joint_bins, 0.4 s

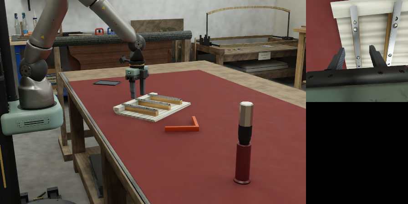R joints 37 23 24 117 -14 42 -129, 462 -129 93, 0 0 -100, 83 56 0, 56. Torso joints 430. Base. Camera -25 -1586 496, 34 90 -28, 93 -36 -2

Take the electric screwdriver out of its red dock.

136 107 135 107 143 168 113 130 128 128 128 128
